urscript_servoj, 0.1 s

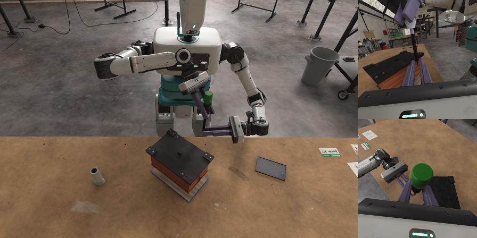R joints 108 20 -82 120 -106 73 -115, 418 83 1100, 49 44 -75, 66 -75 0, 30. L joints 12 33 -9 103 -65 77 -71, 407 85 970, 0 -99 -10, -100 0 0, 15. Torso joints 351. Base. Camera 1087 -64 1767, -69 2 -72, 1 100 2
servoj([1.8763, 0.3465, -1.4323, 2.0923, -1.8434, 1.2811, -2.0131]) # right
rq_move(196) # right
servoj([0.2061, 0.5743, -0.1609, 1.7980, -1.1321, 1.3456, -1.2354]) # left
rq_move(226) # left
set_torso([0.351])
set_base([0.000, 0.000, 0.0000])

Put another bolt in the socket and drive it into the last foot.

servoj([1.8787, 0.3498, -1.4287, 2.0915, -1.8379, 1.2823, -2.0175]) # right
rq_move(254) # right
servoj([0.1970, 0.5849, -0.1474, 1.7925, -1.1189, 1.3576, -1.2464]) # left
set_base([0.000, 0.000, -0.0004])
